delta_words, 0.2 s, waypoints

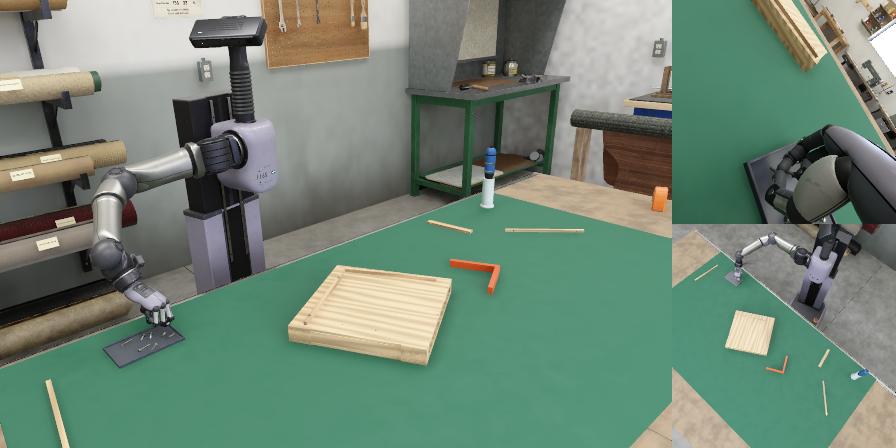R -433 642 1035, 0 100 0, 93 0 -37, 0, tips 15 34 90, 16 45 91, 5 37 56, -8 35 50. Base. Camera 654, -2 37 93, 100 4 0

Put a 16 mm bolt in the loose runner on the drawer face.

R up 9t500501500i500498499m500499502r500500501 B500500500
